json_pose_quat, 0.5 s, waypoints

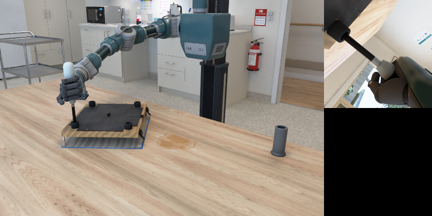R 881 41 184, 99 1 -10, -3 99 -14, 0, tips 35 64 102, 20 38 67, 5 37 67, -9 33 63, -22 32 59. Base. Camera 1328 961 472, -68 -66 -32, -69 72 -1
{"arm": {"position": [0.881, 0.041, 0.184], "rotation": [0.668, -0.058, 0.740, -0.043], "gripper": 0.000, "thumb": [0.035, 0.064, 0.102], "index": [0.020, 0.038, 0.067], "middle": [0.005, 0.037, 0.067], "ring": [-0.009, 0.033, 0.063], "little": [-0.022, 0.032, 0.059]}, "base": [0.000, 0.000, 0.000]}

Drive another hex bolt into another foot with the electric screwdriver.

{"arm": {"position": [0.882, 0.040, 0.179], "rotation": [0.670, -0.058, 0.739, -0.044], "thumb": [0.034, 0.065, 0.102], "index": [0.021, 0.046, 0.057], "middle": [0.005, 0.045, 0.061], "ring": [-0.010, 0.042, 0.056], "little": [-0.022, 0.040, 0.049]}}
